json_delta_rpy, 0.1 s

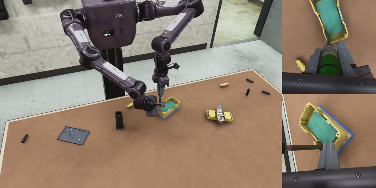R 497 156 828, -35 61 -71, 79 -22 -58, 0. L 460 174 924, 0 0 -100, 100 0 0, 30. Base. Camera 1356 -212 1736, -73 22 -65, 30 95 -1

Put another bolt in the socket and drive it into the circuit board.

{"left": {"position": {"x": 0.2, "y": 0.1, "z": -2.8}, "grip": 0.00}}
